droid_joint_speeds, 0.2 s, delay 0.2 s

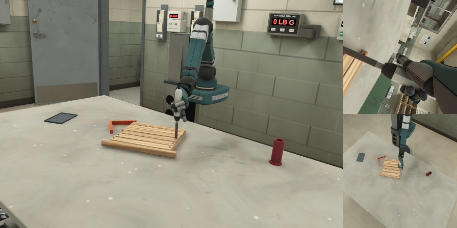R joints 69 35 106 -38 -73, 281 -666 160, -28 -90 -35, 94 -33 10, 0, tips 65 96 79, 21 32 68, 4 34 59. Torso joints 508. Base. Camera 977 -1580 501, -57 77 -29, 79 60 6

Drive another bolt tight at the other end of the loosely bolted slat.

[0.00, 0.00, 0.00, 0.00, 0.00, 1.00, 0.000, 0.000, 0.000, 0.000, 0.000, 0.000, 0.000, 0.000, 0.000, 0.000, 0.000, 0.000, 0.00]
